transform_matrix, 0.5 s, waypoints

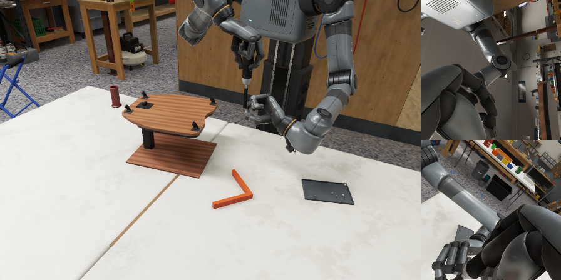R 480 162 1130, -4 11 -99, -28 95 12, 18, tips 11 28 123, 25 65 124, 6 61 124, -14 43 57. L 478 161 983, 50 -86 -9, 68 45 -57, 0, tips 18 -40 108, 24 -51 109, 6 -44 67, -13 -42 59. Base. Camera 1197 638 1406, -64 -55 -54, -66 75 2
right matrix: -0.960 -0.278 -0.043 0.480 -0.281 0.953 0.110 0.162 0.010 0.118 -0.993 1.130; gripper: 0.018; thumb: 0.011 0.028 0.123; index: 0.025 0.065 0.124; middle: 0.006 0.061 0.124; ring: -0.014 0.043 0.057
left matrix: -0.536 0.683 0.496 0.478 -0.225 0.451 -0.864 0.161 -0.814 -0.575 -0.088 0.983; gripper: 0.000; thumb: 0.018 -0.040 0.108; index: 0.024 -0.051 0.109; middle: 0.006 -0.044 0.067; ring: -0.013 -0.042 0.059
base: 0.000 0.000 0.000

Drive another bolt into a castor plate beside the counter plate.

right matrix: -0.996 0.085 -0.002 0.477 0.084 0.989 0.120 0.161 0.013 0.119 -0.993 1.130; gripper: 0.004; thumb: 0.019 0.064 0.108; index: 0.024 0.048 0.117; middle: 0.006 0.047 0.116; ring: -0.013 0.042 0.057
left matrix: -0.536 0.683 0.497 0.478 -0.226 0.452 -0.863 0.161 -0.814 -0.575 -0.088 0.984; thumb: 0.018 -0.043 0.106; index: 0.024 -0.047 0.106
